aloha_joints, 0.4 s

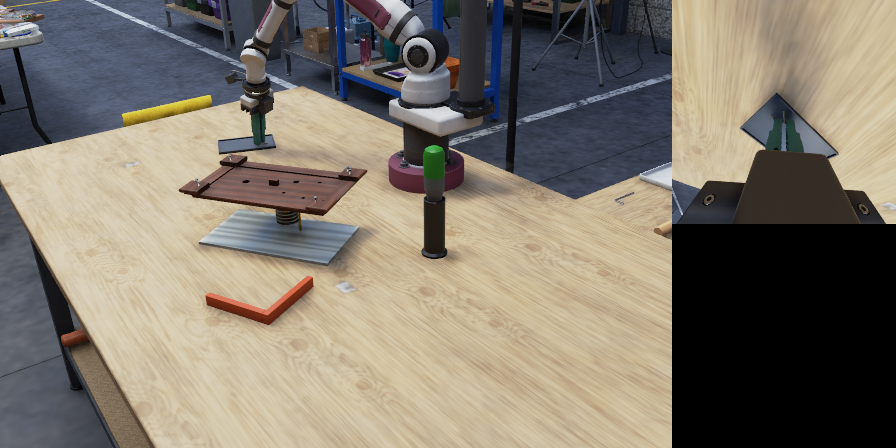R joints 60 49 95 -31 31 -156, 202 -439 23, -6 -25 -97, 95 29 -14, 6. Camera 957 1205 667, -45 -77 -45, -84 53 -6
[1.050, 0.849, 1.659, -0.545, 0.548, -2.727, 0.07]

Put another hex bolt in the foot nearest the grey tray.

[1.057, 0.871, 1.576, -0.519, 0.611, -2.799, 0.00]
